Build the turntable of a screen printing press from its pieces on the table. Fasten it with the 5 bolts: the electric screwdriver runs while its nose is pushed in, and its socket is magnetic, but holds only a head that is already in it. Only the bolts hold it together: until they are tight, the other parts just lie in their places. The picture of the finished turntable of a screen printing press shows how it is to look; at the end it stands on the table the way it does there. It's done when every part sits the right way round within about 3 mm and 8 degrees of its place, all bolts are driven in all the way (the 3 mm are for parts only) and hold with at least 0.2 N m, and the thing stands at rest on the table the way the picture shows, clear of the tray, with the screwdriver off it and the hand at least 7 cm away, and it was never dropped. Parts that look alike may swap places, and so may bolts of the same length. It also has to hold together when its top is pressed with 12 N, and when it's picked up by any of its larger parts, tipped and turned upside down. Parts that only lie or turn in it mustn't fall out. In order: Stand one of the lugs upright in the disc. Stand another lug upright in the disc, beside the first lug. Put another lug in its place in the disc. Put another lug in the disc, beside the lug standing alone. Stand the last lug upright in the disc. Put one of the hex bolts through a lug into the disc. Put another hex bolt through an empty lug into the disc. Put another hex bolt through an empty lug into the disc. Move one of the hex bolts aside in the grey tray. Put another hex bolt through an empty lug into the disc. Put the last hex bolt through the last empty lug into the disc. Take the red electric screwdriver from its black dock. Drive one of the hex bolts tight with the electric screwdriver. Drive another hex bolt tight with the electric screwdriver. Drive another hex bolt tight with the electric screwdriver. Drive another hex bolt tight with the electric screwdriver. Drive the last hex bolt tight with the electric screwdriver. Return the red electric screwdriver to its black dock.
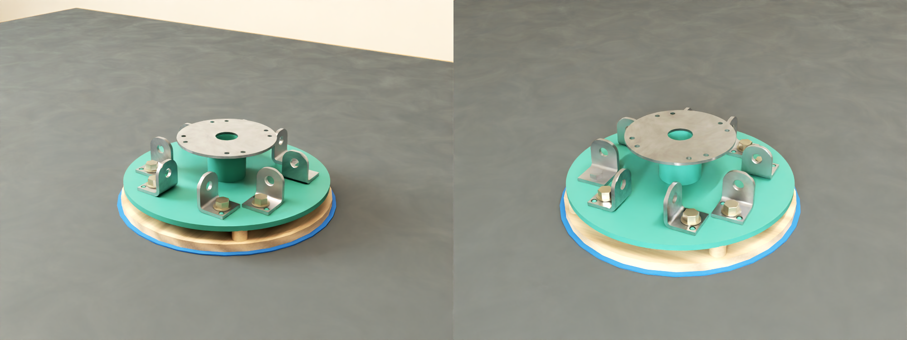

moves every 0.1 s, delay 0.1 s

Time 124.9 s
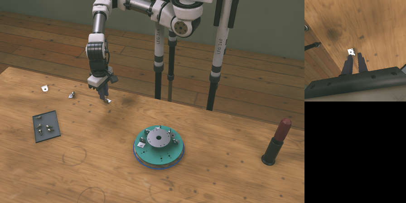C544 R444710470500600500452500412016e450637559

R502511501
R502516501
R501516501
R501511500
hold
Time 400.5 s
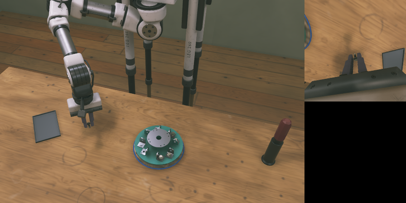C544 R438702423497600498404496472014e409620507

R527498488505538501500
R527498488504538500500
R527499488504537499500
R527499488503537499500e503510475
R526499488503538499500e501516479
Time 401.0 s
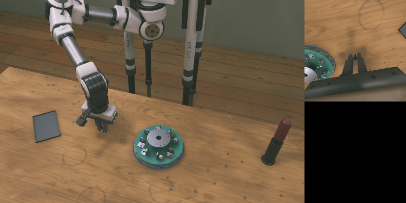C544 R453701416499600509411495544014e413620487

R525500489503538498500
R526499489503537497500
R528498489502537497500
R527499489502537497500
R526499489502537497500
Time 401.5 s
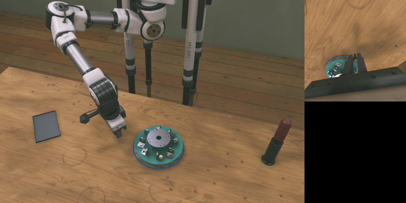C544 R466701411509599511453495588014e415622480

R526500488501538497500
R527501487501538497500
R527502488500537496500e505497492
R526504488499536496500
R525510489499535496500
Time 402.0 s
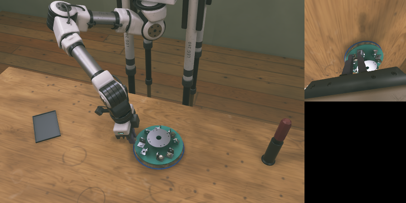C544 R481701405520598503518494598014e419619474

R521514491499530497500
R512516495500517498500
R503515498500506499500
R500509500
R500503500
